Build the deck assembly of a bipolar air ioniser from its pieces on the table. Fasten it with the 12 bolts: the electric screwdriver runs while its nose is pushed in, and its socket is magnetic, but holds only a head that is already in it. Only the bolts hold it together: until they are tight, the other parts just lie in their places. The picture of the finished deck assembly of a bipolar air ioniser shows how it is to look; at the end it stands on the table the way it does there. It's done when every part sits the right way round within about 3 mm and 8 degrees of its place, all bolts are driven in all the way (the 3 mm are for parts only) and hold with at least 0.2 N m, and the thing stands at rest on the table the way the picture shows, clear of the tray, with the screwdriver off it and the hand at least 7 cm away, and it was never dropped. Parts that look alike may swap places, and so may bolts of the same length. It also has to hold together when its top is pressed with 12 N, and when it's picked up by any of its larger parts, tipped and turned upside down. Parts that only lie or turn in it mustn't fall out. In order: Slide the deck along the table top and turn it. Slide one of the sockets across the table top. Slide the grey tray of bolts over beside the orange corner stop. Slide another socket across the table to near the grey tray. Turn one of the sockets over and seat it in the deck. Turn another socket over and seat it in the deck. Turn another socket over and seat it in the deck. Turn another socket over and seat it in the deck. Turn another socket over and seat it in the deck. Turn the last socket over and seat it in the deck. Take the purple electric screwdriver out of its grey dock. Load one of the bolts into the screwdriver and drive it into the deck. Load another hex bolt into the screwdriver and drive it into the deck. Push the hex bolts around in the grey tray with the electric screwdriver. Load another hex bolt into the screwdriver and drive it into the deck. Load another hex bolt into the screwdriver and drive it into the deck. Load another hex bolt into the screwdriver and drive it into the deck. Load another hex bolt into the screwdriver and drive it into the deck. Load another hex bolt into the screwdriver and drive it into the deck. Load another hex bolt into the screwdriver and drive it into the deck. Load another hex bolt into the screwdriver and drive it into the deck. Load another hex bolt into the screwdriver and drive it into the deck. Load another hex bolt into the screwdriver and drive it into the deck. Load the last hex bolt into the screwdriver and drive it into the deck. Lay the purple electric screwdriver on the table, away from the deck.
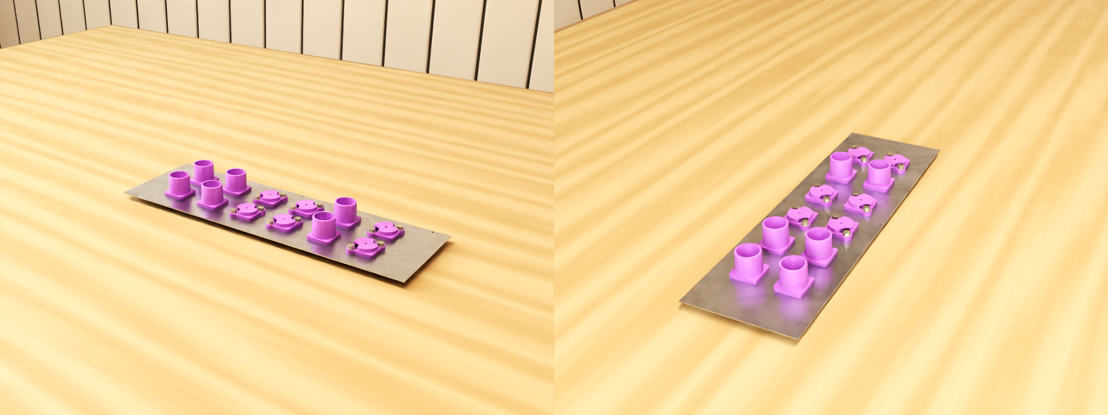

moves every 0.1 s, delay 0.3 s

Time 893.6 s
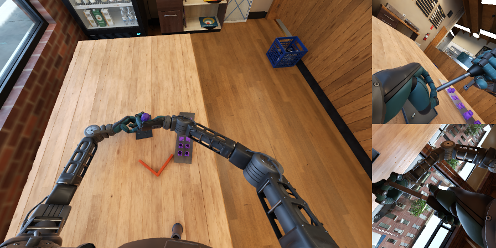C566 R442623318425485565437483424000t565595579i521529572m505527564r488530564e567618256 L438659315593528475473505404000t518460606i520448608m506455563r490457556e384629216 E507566

R502494500
R502493500
R503494500
R502496499 Lt500496497i500504498
L500500500t500495497
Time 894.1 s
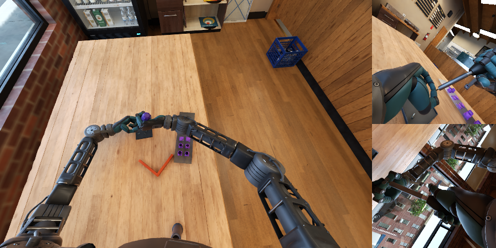C566 R443621318426484565437483424000t565596579i521529572m505527564r488530564e568618256 L438659315593528475473505404000t518459606i520449607m506455563r490457556e384629216 E507566

hold
hold
hold
hold
hold
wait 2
